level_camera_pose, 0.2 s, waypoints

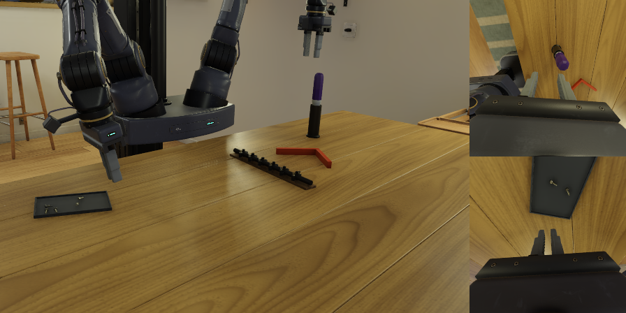R -238 334 896, 19 97 14, -61 1 80, 11. L 266 114 1565, -1 100 0, 59 1 -81, 38. Base. Camera 397, 1 30 95, 100 -5 0
R440584474519597514439501580011 L567529641499600500559501419038 B500500500

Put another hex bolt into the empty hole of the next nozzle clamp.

R429584469530593520443501582011
